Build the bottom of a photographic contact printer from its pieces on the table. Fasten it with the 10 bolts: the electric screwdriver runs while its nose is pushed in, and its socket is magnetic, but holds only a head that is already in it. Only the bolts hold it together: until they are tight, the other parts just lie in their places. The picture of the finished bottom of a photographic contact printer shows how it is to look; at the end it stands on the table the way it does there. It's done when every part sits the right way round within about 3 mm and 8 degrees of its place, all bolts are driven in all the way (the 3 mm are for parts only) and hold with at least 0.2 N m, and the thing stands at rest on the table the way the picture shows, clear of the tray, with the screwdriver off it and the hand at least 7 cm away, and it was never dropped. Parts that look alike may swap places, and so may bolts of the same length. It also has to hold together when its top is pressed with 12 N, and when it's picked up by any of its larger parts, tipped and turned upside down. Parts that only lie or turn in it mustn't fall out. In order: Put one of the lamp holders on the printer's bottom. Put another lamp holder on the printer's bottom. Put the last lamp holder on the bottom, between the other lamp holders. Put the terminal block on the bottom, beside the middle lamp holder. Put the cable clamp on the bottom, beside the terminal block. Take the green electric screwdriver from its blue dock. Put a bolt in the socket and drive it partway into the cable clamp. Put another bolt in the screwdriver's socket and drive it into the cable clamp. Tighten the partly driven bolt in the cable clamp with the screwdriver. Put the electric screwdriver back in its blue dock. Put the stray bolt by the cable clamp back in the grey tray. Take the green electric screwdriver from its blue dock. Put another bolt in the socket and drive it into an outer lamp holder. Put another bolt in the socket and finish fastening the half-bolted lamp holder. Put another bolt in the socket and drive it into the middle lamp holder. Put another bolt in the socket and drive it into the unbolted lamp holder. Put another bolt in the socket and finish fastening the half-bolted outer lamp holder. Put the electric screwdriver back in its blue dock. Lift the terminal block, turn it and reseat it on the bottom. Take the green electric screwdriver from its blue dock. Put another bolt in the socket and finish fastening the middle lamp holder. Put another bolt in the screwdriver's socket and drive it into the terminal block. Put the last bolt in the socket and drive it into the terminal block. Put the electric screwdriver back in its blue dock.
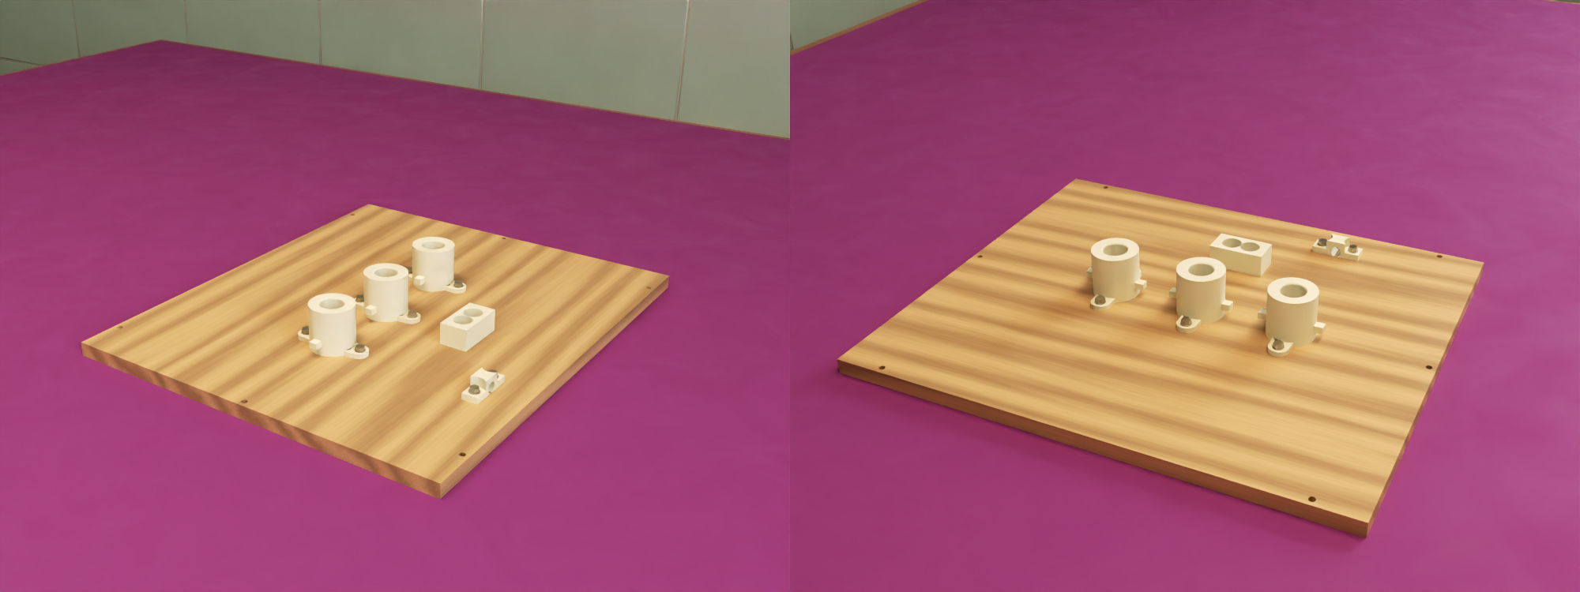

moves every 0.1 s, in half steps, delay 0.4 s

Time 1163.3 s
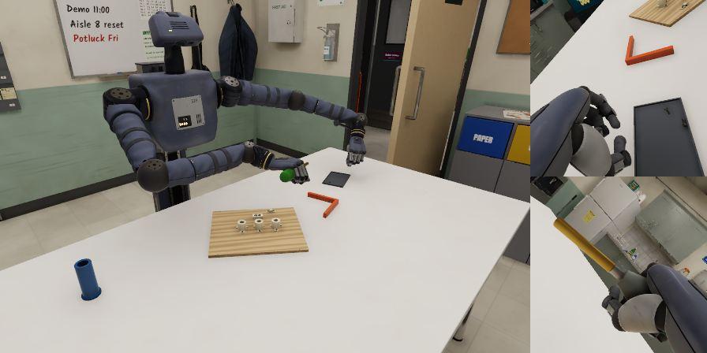C523 R531615489550581469581444485000t537563603i519534572m506533572r491528569l479528568e420591462 L595637589482598495511507599003t518466606i518440608m506457574r490460566l478461559e536571631

hold
hold
hold
Rm499509482
hold
hold
hold
hold
hold
hold
hold
Rm500509483
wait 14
Lt500499500i499501502
Lt500496495i499504508
Lt501492487i499509514
Rm499509483 Lt502491480i499511513l500501500
Lt503494481
Lt502497489
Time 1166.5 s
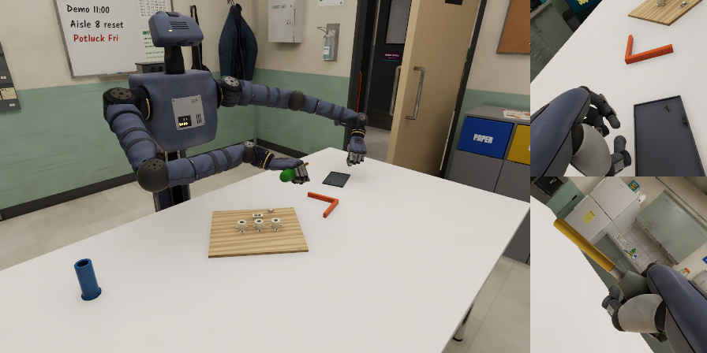C523 R531615489550581469581444485000t536563603i519534572m506533572r491528569l479528568e420591462 L595637590482598495512507599003t518466606i518440608m506457574r490460566l478461559e537571631

Lt501499494i501504499
Lt500500497l499500500
Li500501500
Rl499512480
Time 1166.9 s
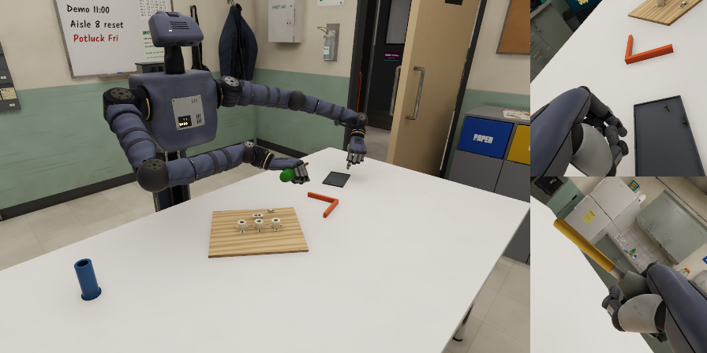C523 R531615489550581469581444485000t536563603i519534572m505533572r491528569l479528568e420591462 L595637590482598495512507599000t520456586i517449625m506457574r490460566l478461559e537571631

hold
L497500499
L482502500496508497500
Rm500509483 L461504502493520495500
L432504508486532491500
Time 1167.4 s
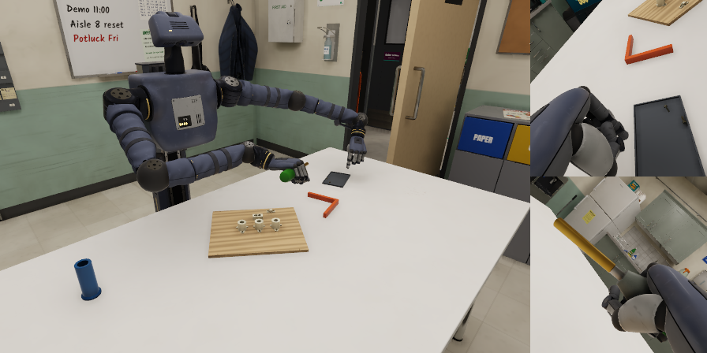C523 R531615489550581469581444485000t536563603i519534572m505533572r491528569l479528568e420591462 L595637590482598495512507599000t521456580i517453624m506457574r490460566l478461559e537571631

L407504512480542488500
R498496501 L405510513478544489500
L415518510481540490500
L445530506487526493500
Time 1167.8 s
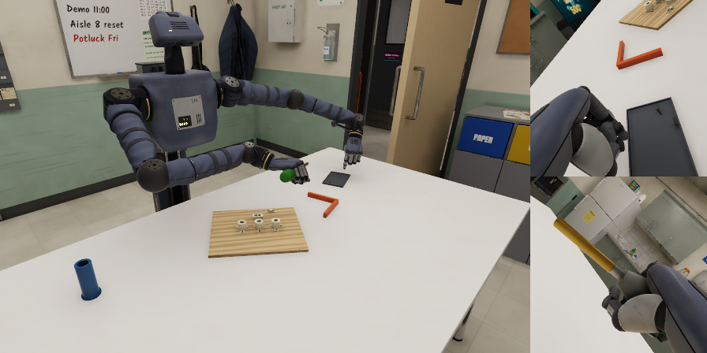C523 R531615489550581469581444485000t536563603i519534572m505533572r491528569l479528568e420591462 L590638590485599493522510597000t521456580i517453624m506457574r490460566l477461559e535570634

L477540503495512498500
Rr499511479 L494542501498504501500
L496536500
L496524502
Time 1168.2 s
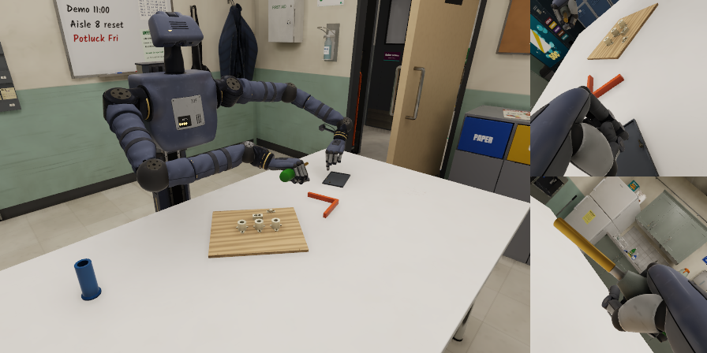C523 R531615489550581469581444485000t536563603i519534572m506533572r491528569l479528568e420591462 L571641592490598484550519585000t521456580i517453624m506457574r490460566l477461559e529565647

L497514499
L502506499
L506502499
L508500498
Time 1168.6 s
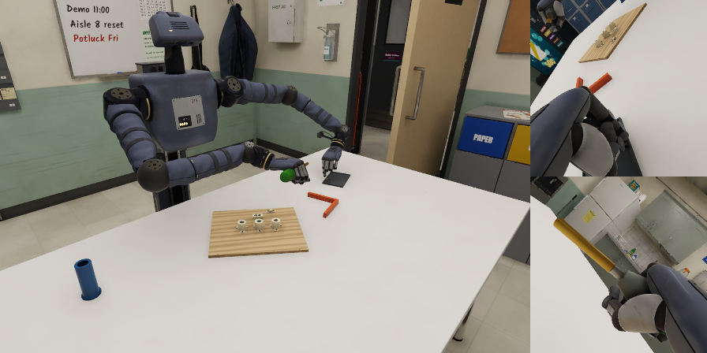C523 R531615489550581469581444485000t536563603i519534572m506533572r491528569l479528568e420591462 L570649592489598482552521583000t521456580i517453624m506457574r490460566l477461559e529568645

L509500495
L511502494
L512502496i500498501e509504486
L512504496
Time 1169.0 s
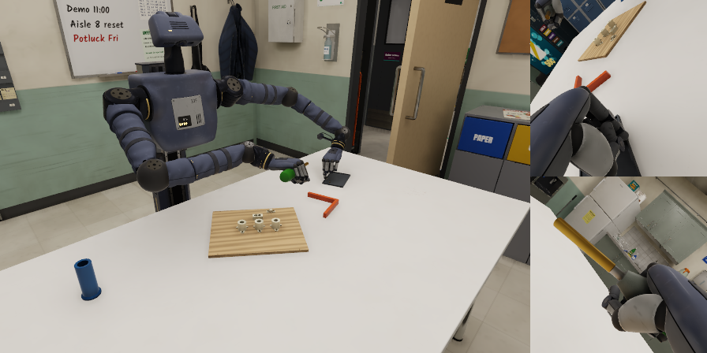C523 R531615489550581469581444485000t536563603i519534572m506533572r491528569l479528568e420591462 L571651592489598482552520583000t521456580i517453624m506457574r490460566l477461559e530569644

L512504496
L510502497
L510502497i500501500
L510502497
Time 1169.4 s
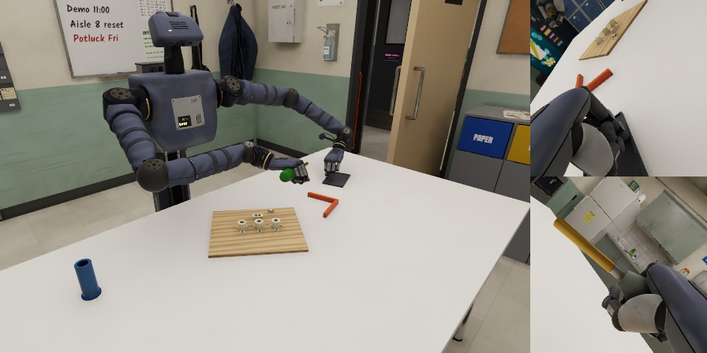C523 R531615489550581469581444485000t536563603i519534572m506533572r491528569l479528568e420591462 L573651591489598483552520583000t521456580i517452625m506457574r490460566l477461559e531570642

L510502497i500502499
L510502497
Rr498511480 L510500497i499499500
L510498497i499499501
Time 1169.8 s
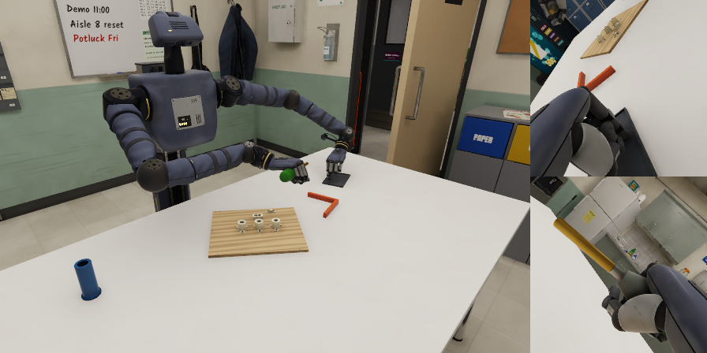C523 R531615489550581469581444485000t536563603i519534572m506533572r491528569l479528568e420591462 L575651590489598482552521583000t521456580i517451625m506457574r490460566l477461559e532572640

L510496497
L505486497i499498501
L502470499
L498458501i500499500
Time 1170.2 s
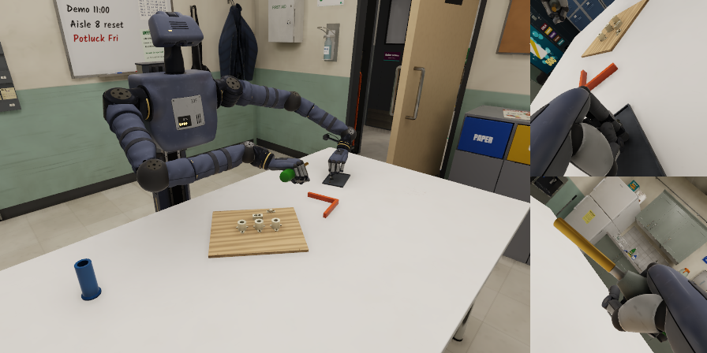C523 R531615489550581469581444485000t536563603i519534572m506533572r491528569l479528568e420591462 L577651589489598483552520583000t521456580i518455624m506457574r490460566l477461559e533573638

L496452500
Rr499511480 L496458502
L498468501i500498501
L498482501i500498501
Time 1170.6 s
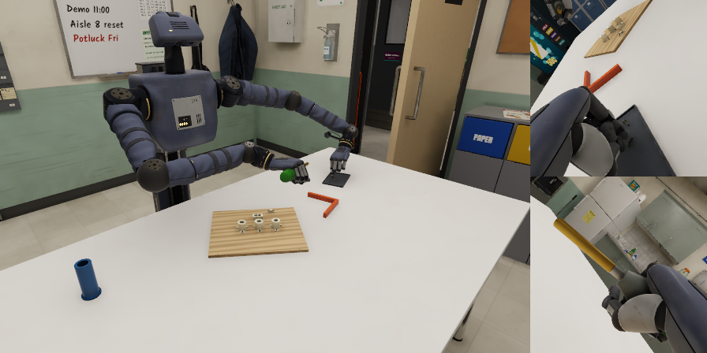C523 R531615489550581469581444485000t536563603i519534572m506533572r491528569l479528568e420591462 L578647589489598483552520583000t521456580i517453624m506457574r490460566l477461559e533572638

hold
hold
hold
hold
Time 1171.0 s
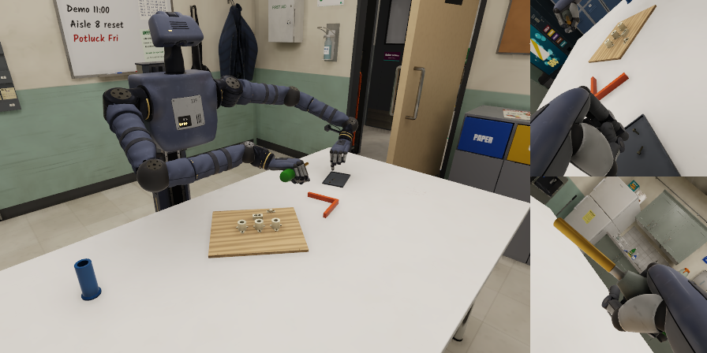C523 R531615489550581469581444485000t536563603i519534572m506533572r491528569l479528568e420591462 L578639589490598483552520583000t521456580i518454624m506457574r490460566l477461559e532568641

Li499499500
Lt500500508i498491502
Lt498508529i497472504
Lt496532542i497454502l501500500
L500498500t495551533i499454499
Lt497545514i500465495
Lt499527499
